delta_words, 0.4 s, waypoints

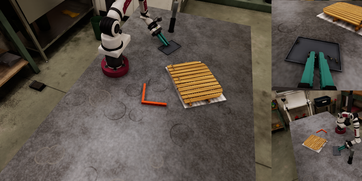R 219 724 976, 63 53 -56, -67 0 -75, 10. Camera 745, 0 79 61, 100 0 0

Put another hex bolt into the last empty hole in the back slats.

R left 1 down 4 near 1
